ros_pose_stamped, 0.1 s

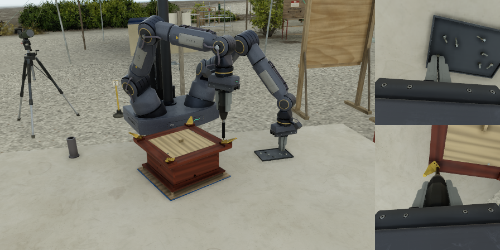R 557 -35 288, 0 0 -100, -95 -31 -1, 31. L 521 316 15, -2 0 -100, -18 -98 0, 2. Base. Camera 1470 -656 659, -83 42 -37, 47 88 -3
right_pose: {position: {x: 0.5574, y: -0.0352, z: 0.2883}, orientation: {x: -0.809, y: 0.588, z: -0.001, w: 0.003}}
right_gripper: {position: 0.0314}
left_pose: {position: {x: 0.5208, y: 0.3155, z: 0.0152}, orientation: {x: -0.996, y: 0.093, z: 0.009, w: 0.000}}
left_gripper: {position: 0.0018}
base: {forward: 0.0000, left: 0.0000, turn_left: 0.000}

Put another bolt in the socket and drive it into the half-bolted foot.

right_pose: {position: {x: 0.5582, y: -0.0359, z: 0.2883}, orientation: {x: -0.809, y: 0.587, z: -0.001, w: 0.003}}
right_gripper: {position: 0.0214}
left_pose: {position: {x: 0.5203, y: 0.3153, z: 0.0143}, orientation: {x: -0.996, y: 0.092, z: 0.009, w: 0.000}}
left_gripper: {position: 0.0020}
